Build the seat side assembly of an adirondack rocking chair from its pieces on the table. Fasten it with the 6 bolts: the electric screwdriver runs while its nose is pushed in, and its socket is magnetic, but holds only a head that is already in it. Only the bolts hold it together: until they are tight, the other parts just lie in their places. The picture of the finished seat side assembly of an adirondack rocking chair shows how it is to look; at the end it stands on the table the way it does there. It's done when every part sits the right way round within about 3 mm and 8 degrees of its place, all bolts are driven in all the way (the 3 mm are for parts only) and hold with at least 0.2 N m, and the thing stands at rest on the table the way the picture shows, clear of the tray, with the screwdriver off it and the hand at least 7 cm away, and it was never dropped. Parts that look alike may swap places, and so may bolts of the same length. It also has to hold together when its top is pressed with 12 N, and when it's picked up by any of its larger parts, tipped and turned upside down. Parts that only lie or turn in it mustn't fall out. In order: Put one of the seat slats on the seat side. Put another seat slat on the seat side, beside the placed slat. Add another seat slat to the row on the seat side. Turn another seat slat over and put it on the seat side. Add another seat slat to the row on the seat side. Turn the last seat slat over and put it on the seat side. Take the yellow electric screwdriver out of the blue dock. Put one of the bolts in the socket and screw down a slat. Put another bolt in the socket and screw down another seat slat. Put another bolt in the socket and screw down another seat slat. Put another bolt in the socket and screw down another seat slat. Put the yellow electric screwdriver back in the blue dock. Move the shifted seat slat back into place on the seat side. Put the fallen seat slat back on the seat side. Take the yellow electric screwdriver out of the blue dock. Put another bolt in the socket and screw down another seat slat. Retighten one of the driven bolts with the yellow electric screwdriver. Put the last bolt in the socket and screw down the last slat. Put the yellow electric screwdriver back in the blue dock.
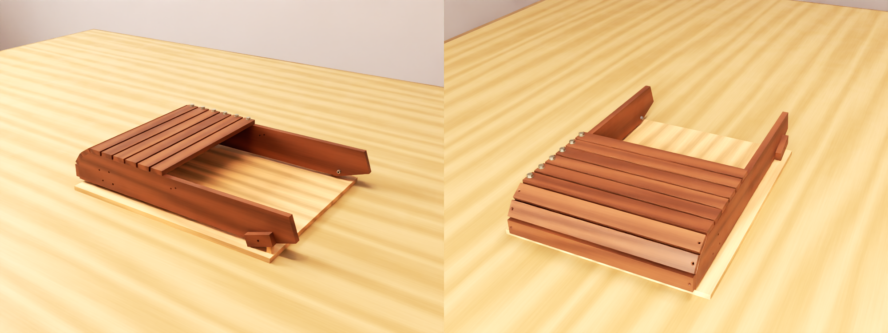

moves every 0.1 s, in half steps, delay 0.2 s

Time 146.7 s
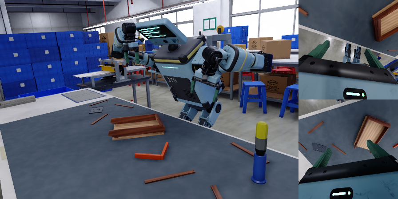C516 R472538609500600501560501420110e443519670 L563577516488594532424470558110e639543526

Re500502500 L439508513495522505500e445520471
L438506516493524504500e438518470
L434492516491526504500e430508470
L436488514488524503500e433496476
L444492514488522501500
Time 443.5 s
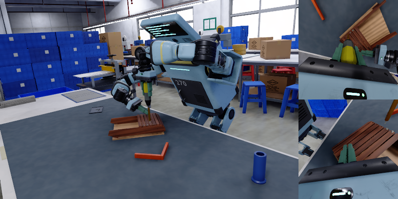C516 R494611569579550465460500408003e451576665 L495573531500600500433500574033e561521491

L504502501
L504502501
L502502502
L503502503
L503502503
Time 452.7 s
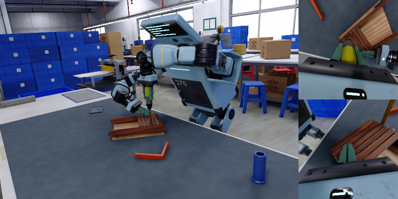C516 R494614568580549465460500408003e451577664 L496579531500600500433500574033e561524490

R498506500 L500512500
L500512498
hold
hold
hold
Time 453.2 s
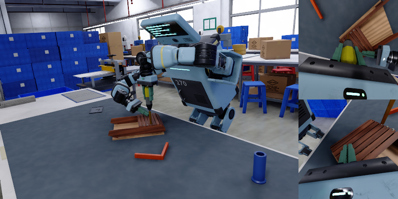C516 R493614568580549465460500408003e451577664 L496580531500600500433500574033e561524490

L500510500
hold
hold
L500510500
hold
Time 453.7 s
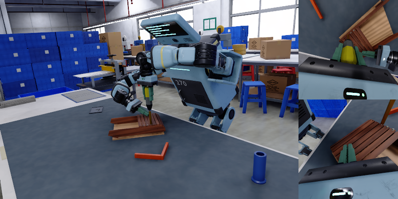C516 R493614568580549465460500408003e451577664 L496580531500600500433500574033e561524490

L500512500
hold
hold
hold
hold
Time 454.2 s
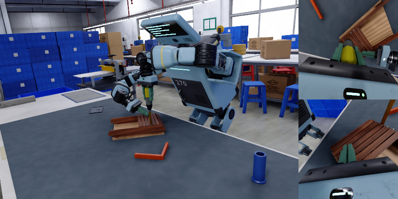C516 R493614568580549465460500408003e451577664 L496580531500600500432500574033e561524490

L502510500
hold
hold
L500512500
hold
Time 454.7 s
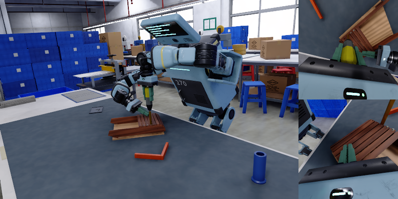C516 R493614568580549465460500408003e451577664 L496580531500600500433500574033e561524490

L502512500
hold
hold
hold
L502512502
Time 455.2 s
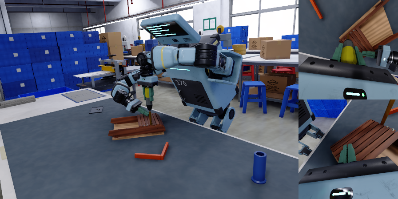C516 R493614568580549465460500408003e451577664 L496580531500600500433500574033e561525489

hold
hold
R500506500502500502500
hold
hold
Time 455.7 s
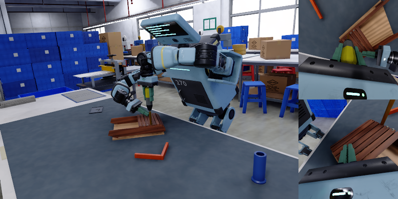C516 R493614568580549465460500408003e451577664 L496581531500600500432500574033e561525489

L500510500
hold
L500510500
hold
L500512500
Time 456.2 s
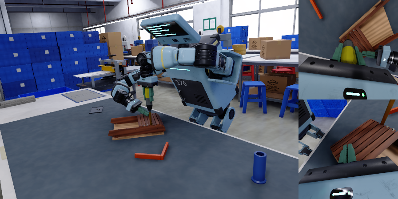C516 R494614568579550465460500408003e451577664 L496581531500600500432500574033e561525490

hold
hold
hold
hold
hold
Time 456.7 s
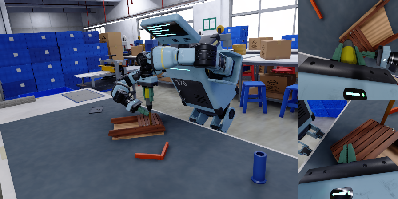C516 R494614568579550465460500408003e451577664 L496581531500600500432500573033e561525490

hold
hold
hold
hold
hold
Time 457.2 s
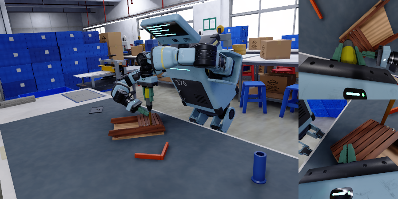C516 R494614568579550465460500408003e451577664 L496581531500600500432500574033e561525490

hold
hold
hold
hold
hold
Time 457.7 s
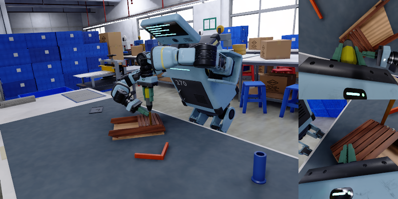C516 R494614568579550465460500408003e451577664 L496581531500600500432500574033e561525490

hold
hold
hold
hold
hold
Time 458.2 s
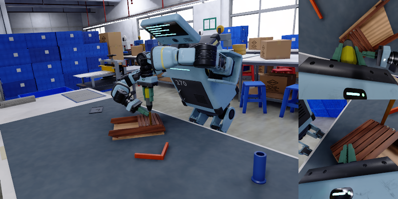C516 R494614568579550465460500408003e451577664 L496581531500600500432500574033e561525490

L500510500
R500508500 L500506500
R500510502 L500500502
L500492502
L500486502
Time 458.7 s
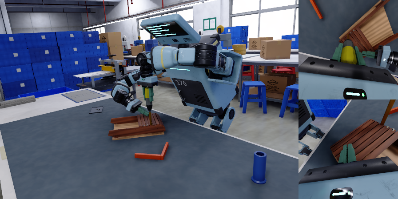C516 R494614568579550465460500408003e451577664 L496580531500600500432500574033e561525490

L500478502
R498506502 L500468500
R495492505 L500460498
R488476509502500502500 L504448489
R477458515508504500500 L509438467e524472497
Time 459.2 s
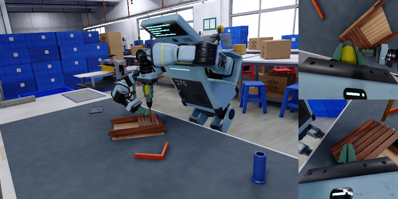C516 R493614568580550465460500408003e451577664 L496575531501600500433500574033e561523490

R461458529519510502504 L513436446
R441476548535520503500 L517438435498502500500
R428492565549530502504 L519442437
R424504572555538500500e499450553 L515450446
R426510573554540503500 L510464461
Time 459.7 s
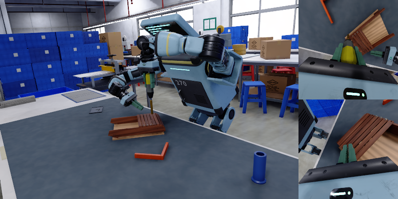C516 R482606577575558467449518416007e449569670 L499559519501600500433501574033e567517489

R424512574554542503500 L504480481
R424512574552544503500
R422508574548546506500
R422506576549548508503
R427504577547550508500e512470538
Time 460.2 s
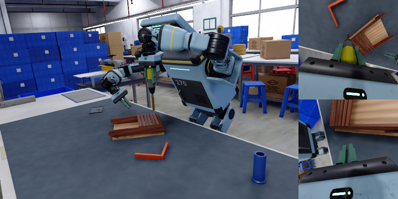C516 R461608597561575473422549460007e450559684 L501553512501600500433501574033e572515487

R428502575543552509500
R426500573541554510500
R422500572539556510500
R420498573536558513500
R420500575534558513503
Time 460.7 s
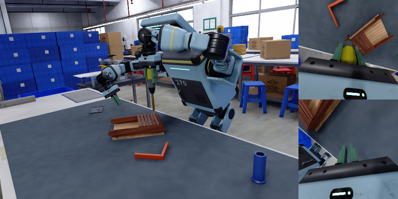C516 R440608618543589482414546523009e454552694 L501553513501600500433501574033e572515487

R422502574530558514500
R422504572528560516500e510486518
R422504572526562517500
R422500572522562518500
R420500575521562520500
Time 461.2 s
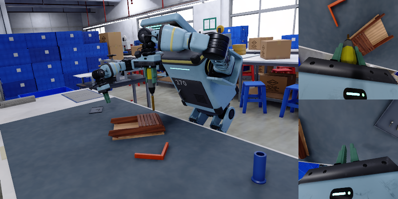C516 R418609638522597491440521577012e457549701 L501553513501600500433501574033e572515487

R423504570517558521503
R437518557512548518500
R454532541507536513500
R476536520504518507500
R493528506
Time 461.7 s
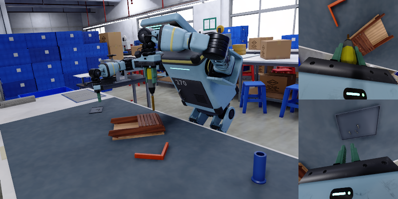C516 R399611656503600499486501599015e458548703 L501553513501600500433501574033e572515487

R500514500 L502498500
R500504500
hold
hold
hold
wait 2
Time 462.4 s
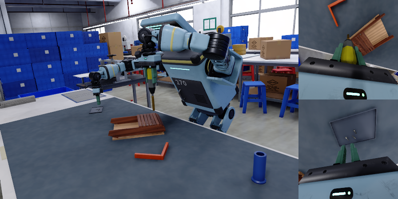C516 R397616657501600500490500600015e458550703 L501553512501600500433501574033e572515487

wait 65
R500506500500498500500
R500520498500492500500
R500534498500486500500
R500542500500484500500
R500542500500486500500
R500534498500490500500e496502493
R500522498
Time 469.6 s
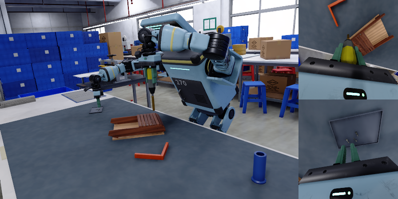C516 R397624657501600500480500598015e457553701 L501553512501600500433501574033e572515487

R500512500
R500508502
R500504502
R500502500
R500502500
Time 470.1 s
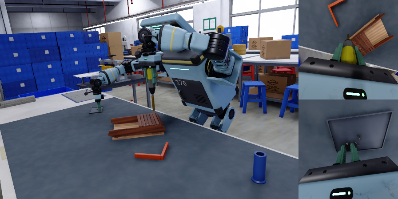C516 R397629657501600500477500597015e457553700 L501553512501600500433501574033e572515487

R500502500500500500497
hold
R500502500500500500497
hold
R500500502500500500497
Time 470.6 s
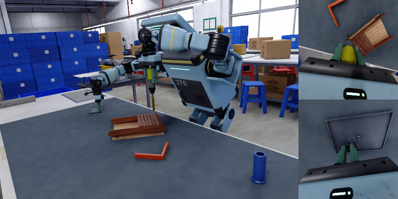C516 R397629657501600500477500597012e457553700 L501553512501600500433501574033e572515487

hold
R500500500500500500497
hold
hold
hold
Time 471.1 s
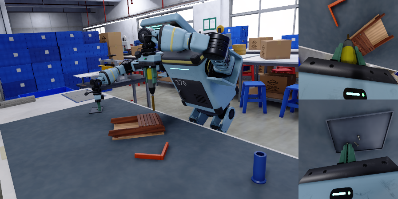C516 R397629657501600500477500597001e457553700 L501553512501600500433501574033e572515487

hold
hold
hold
R500500500500500500507
hold
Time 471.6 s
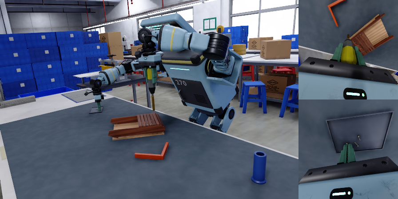C516 R397629657501600500477500597001e457553700 L501553513501600500433501574033e572515487

hold
R500500500500500500507
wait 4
R500496500
R500482502
R502464500500498500500
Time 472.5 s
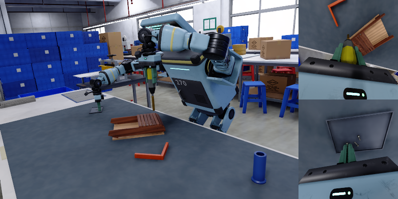C516 R397629657501600500477500597002e457553700 L501553512501600500433501574033e572515487

R508446490498494500500
R524440476498486498500
R547456453495470495500
R566474437492458493500
R575484429490454494500
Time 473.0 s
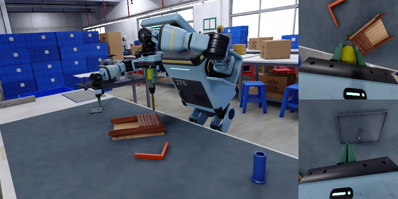C516 R400617653501600499469501595002e458550703 L501553513501600500433501574033e572515487

R576488426489452494500
R576492426489452494500e494494493
R576492424487452495500 Le502496502
R578490424485454495500
R577492422482456494500
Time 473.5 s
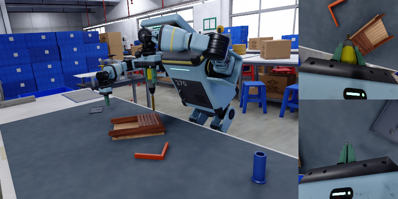C516 R421614634508599492431512572002e458549703 L501553513501600500433501574033e572516487

R575496420480458492500
R572496415476458493500
R571498411474460493500
R566496410470462492500
R564490406467464491500
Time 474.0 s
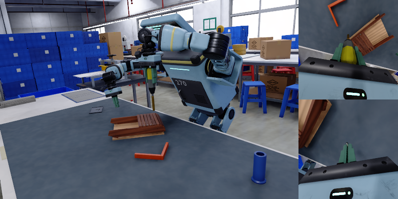C516 R441612611520596479410526534002e455550697 L501553512501600500433501574033e572515487

R561488405465466489500e482514457
R561486403461468490500
R556486402459472490500
R552488399457474489500
R552490399453476490500
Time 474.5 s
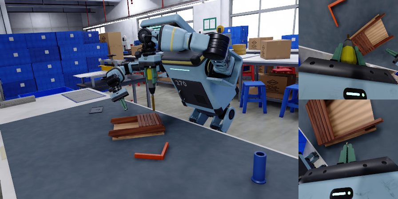C516 R460609582540581457409539489002e449556682 L501553512501600500433501574033e572515487

R554490400451478490500e497546447
R557488404451480492500
R559486403449482493500
R557488404449484493500
R553490403450488495500
